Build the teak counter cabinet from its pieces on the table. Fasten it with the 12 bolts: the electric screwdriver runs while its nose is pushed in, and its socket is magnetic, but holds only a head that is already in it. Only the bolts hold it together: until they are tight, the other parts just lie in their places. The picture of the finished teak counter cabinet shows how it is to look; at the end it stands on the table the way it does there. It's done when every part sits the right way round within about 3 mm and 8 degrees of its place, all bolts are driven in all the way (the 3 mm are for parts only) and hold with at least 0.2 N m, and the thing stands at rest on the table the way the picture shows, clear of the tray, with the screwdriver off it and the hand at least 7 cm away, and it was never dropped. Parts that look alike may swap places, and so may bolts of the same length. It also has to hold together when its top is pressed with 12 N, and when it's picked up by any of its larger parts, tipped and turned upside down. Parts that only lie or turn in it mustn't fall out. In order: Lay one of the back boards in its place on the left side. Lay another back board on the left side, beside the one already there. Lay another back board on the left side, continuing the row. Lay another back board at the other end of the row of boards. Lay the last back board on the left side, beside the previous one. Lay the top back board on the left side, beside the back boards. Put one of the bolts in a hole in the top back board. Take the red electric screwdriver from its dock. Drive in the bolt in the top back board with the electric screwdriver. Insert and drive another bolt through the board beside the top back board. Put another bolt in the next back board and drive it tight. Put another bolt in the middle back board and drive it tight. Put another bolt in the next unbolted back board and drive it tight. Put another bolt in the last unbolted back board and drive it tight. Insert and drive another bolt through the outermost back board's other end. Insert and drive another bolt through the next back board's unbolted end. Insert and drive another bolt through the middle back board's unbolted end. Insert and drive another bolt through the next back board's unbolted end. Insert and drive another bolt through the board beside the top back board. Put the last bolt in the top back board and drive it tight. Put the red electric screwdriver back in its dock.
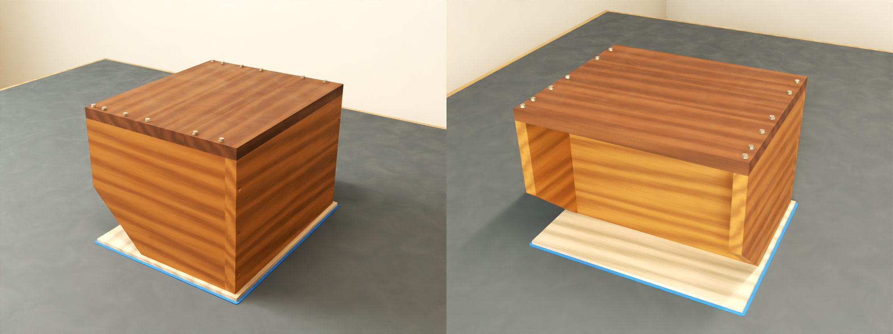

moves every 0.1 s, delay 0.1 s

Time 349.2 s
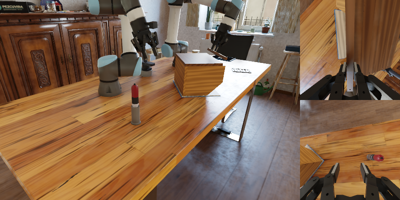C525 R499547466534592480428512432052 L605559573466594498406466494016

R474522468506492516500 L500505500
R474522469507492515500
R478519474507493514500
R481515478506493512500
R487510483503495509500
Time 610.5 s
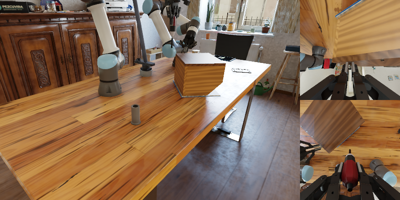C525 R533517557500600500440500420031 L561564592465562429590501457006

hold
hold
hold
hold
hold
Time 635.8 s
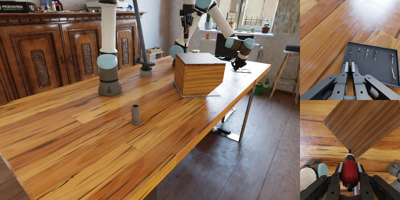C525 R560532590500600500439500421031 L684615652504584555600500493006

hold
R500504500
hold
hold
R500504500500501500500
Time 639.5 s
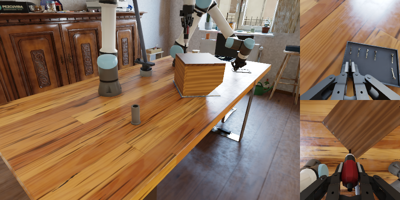C525 R560532589500600500438500422031 L684615652504584555600500493006

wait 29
R500501500 L500498500
R500499500500499500500 L499495500
R499496500 L497491498499500500500
R499491499500499500500 L493486496498500501500
R496485496 L487480493496501502500
R492483492 L480476490495501503500
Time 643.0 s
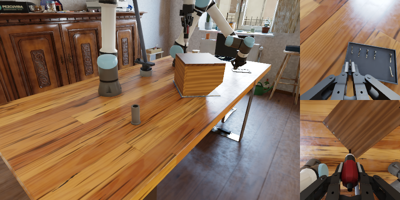C525 R560532589500600500438500421031 L683612651504584554600500493006

R485484487 L473472486493501503500
R480484481 L467471482491502504500
R474486475 L463469481490502504500
R470490472 L462470482490501505500
R467492470 L461470482489502505500
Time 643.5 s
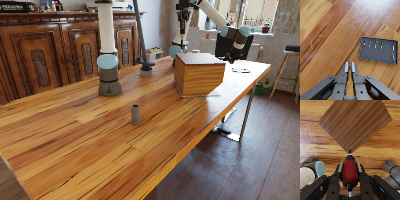C525 R553523582500600500439500421031 L669598644501590543599503489006

R465492468 L460470482489502506500
R465492468499499500500 L461470482489502505500
R467493470 L463470481490502505500
R470494474 L462471480490502505500
R475495478 L461473480489502505500
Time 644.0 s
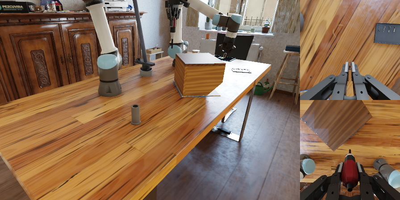C525 R533519564500600500440501420031 L646580634495597523598509483006

R481495483500499501500 L459475479489502505500
R488496488 L458478480489502504500
R493497493 L456482480489502504500
L456486479489502504500
L453488478489503504500
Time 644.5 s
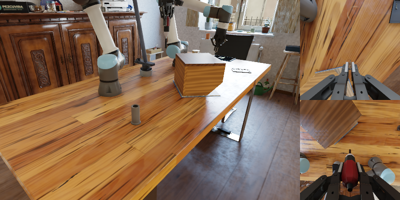C525 R524518557500600501440501420031 L626569624490599506597511478006

L452489479488503504500
L453491480488502503500
L455492479488502503500
L455491478488502503500
L454490478488502503500
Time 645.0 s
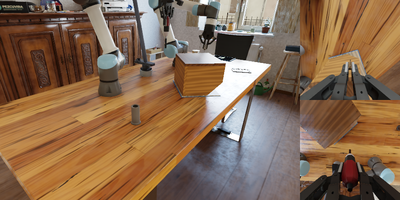C525 R523517556500600500440500420031 L599563612484598485595511470006

L454491478488502502500
L453493477488503502500
L453493477488503502500
L453492478488502502500
L455492479488502502500
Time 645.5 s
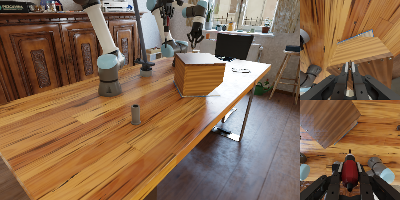C525 R524517556500600500440500420031 L574558600480592467593507464006

L459494480489502502500
L465497482491502502500
L473502487493501502500
L481507491494501502500
L489509495
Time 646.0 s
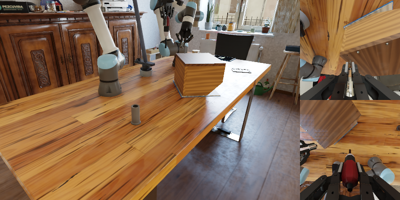C525 R524517556500600500440500420031 L554556591477585453592503460006

L496509497
L499509498
L500506499
hold
hold
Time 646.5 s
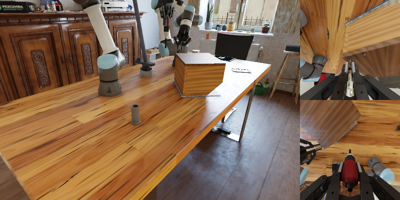C525 R524517556500600500440500420031 L551561589475583450591503460006

hold
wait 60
L501501502499500499500
L501502503
L502502503499500500500
L502503503
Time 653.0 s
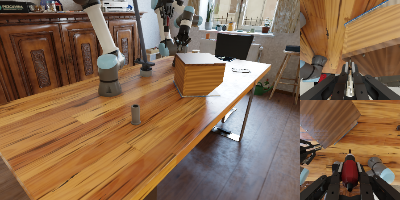C525 R524517556500600500440500420031 L551561590476583449591502460006

hold
L501502501
L500502500
hold
L500500500
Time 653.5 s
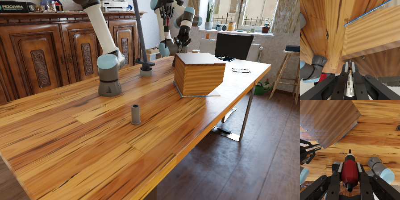C525 R524517556500600500440500420031 L552562591476583449591502460006

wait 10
L500501500
L500502500
L499503499
hold
L499503499
hold
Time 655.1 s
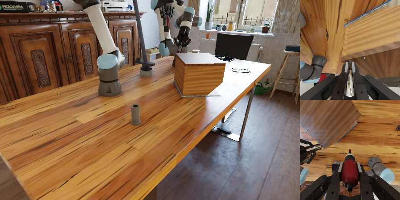C525 R524517556500600500440500420031 L551562590476583449591502460006

L499501498
hold
L500502499497500502500
L500503500492500504500
L500502501489500506500
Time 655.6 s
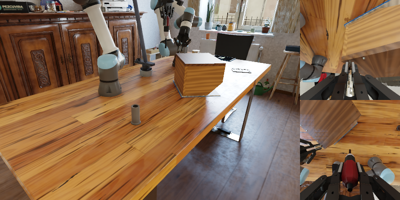C525 R524517556500600500440500420031 L552563590475581447591502460006

L500502502487500506500
L501502502487500507500
L501501502486500507500
L501501501490500505500
hold
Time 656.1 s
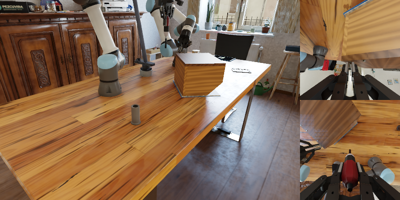C525 R524517556500600500440500420031 L552563592466563430591503459006

L500501500
hold
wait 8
L500499500
L500499500499500500514
L500499500499500500507
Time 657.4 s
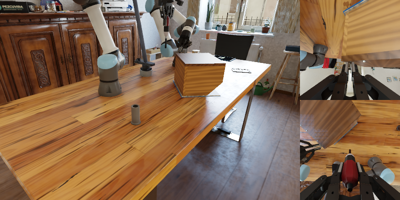C525 R524517556500600500440500420031 L552564592466562429591504459006

L500500500500500500500
hold
hold
hold
hold
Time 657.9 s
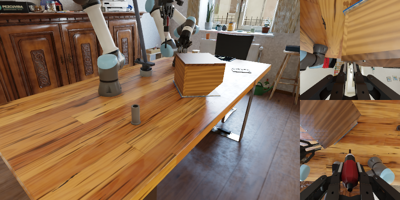C525 R524517556500600500440500420031 L552564592466561429591503459013

hold
hold
hold
hold
hold
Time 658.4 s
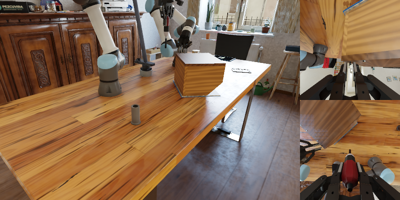C525 R524517556500600500440500420031 L552564592466561429591503459013

hold
hold
hold
hold
hold
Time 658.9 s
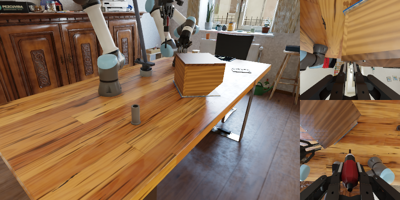C525 R524517556500600500440500420031 L552564592466561429591503459013

hold
hold
hold
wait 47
R503500503 L500497501
R507500507 L501495502
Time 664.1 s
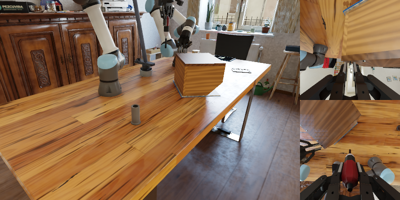C525 R524517556500600500440500420031 L552564592466561429591503459013

R512500513 L507493504501500499500
R517500519 L513493506503500499497
R523501525 L521492509505500498500
R529501530 L530491511507500497500
R532502533 L539494514509500497500
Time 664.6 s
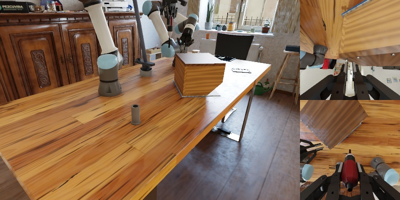C525 R530518563499600500440500420031 L556561594466564431591504459010

R534502535 L545497516511500496500
R531504534 L548499517512500496500
R527507530 L549500517513500495500
R522510523 L550501517513500495500
R516513517 L551502517513500495500
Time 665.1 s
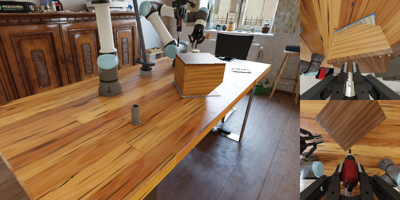C525 R546519580499600500440499420031 L578559602471577443592504460010

R510513511 L552502517513500495500
R505511506 L550501516513500495500
R502509502 L550501515513500495500
R499507500 L551501515513500494500
R499504499 L551501516513500494500
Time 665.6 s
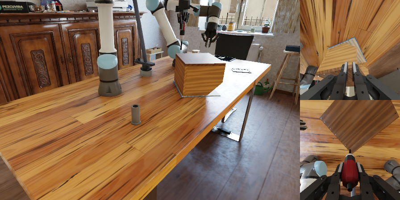C525 R553526587499600500440500420031 L605559611478590461592505461010

L551501517513500494500
R500499500 L551502517512499495500
L551503516512499494500
L550507515513500494500
L549511515513500494500
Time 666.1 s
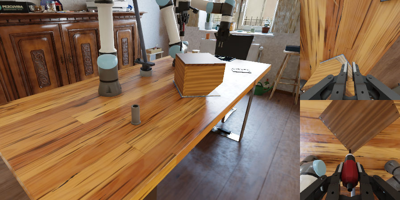C525 R553528587500600500440500420031 L634559621488598484593506463010

L546516515512499494500
L544521514512499493500
L544527514512500493500
L544529512512500494500
L543531512512500494500
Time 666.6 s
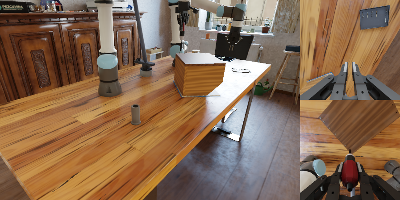C525 R553528587500600500440500420031 L659568629497600505593505464010

L541531511512500493500
L541531512512500493500
L542530512512500493500
L543530512512500493500
L542529511512500493500
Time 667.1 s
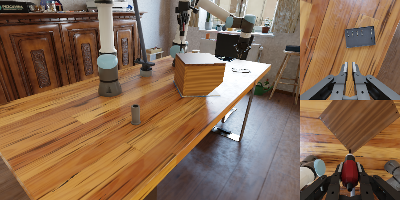C525 R553528587500600500440500420031 L681584636506596527594504465010

L542530512512500493500
L539530512511500493500
L534531511509500494500
L529530509508500494500
L521525506506500495500
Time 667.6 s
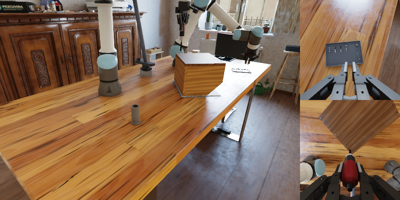C525 R553528587500600500440500420031 L702599643514588545594502466010

L513522504504501497500
L507516502502501498500
L502511500
hold
L500502499500500499500
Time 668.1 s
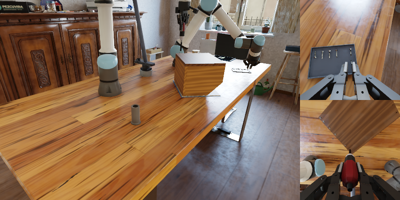C525 R553528587500600500440500420031 L709609645518584551594500466010

hold
L500501500
hold
hold
hold
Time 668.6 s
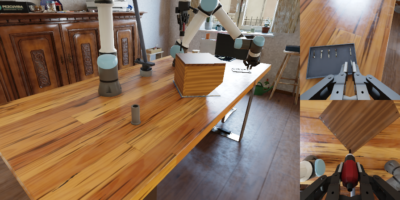C525 R553528587500600500440500420031 L709610645519584551594499466010

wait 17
L501502500
L502503500
L503504500
L503504499
L502505499
L502504500
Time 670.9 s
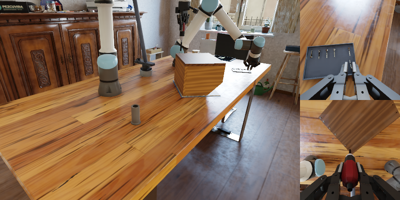C525 R553528587500600500440500420031 L710611645519584551594500466010

L501504501
L500503500
L499502500
L498501500
L497501501
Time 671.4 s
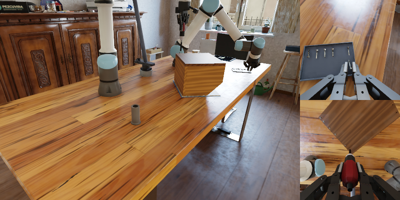C525 R553528587500600500440500420031 L711613645519584551594499466010

L498502501
L498502501
L498503500
L498502500
L499503500
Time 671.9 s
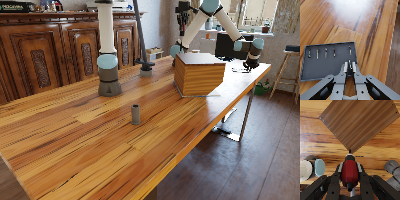C525 R553528587500600500440500420031 L709614645519584551594499466010

hold
L500500500
hold
hold
hold
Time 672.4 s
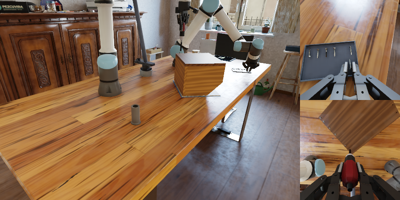C525 R553528587500600500440500420031 L709615645519584551594500466010

hold
hold
hold
hold
hold
hold
hold
hold
hold
hold
hold
hold
hold
hold
hold
hold
hold
hold
hold
L500500500500500500490
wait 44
R499499501
R497500502
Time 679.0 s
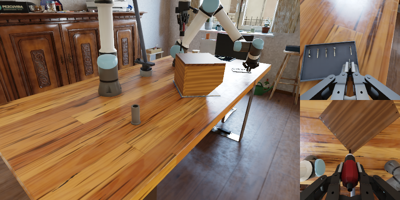C525 R553528587500600500440500420031 L709615645519584551594499466006

R497500503
R497501503
hold
hold
hold
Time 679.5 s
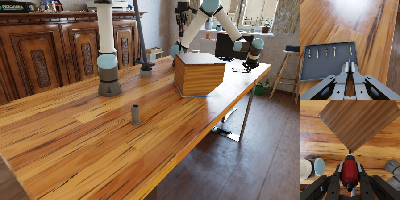C525 R551528589500600500440500420031 L709615645519584551594499466006

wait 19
R499500500
R499502500
R499504500
R500504500
R500503500
R500504500
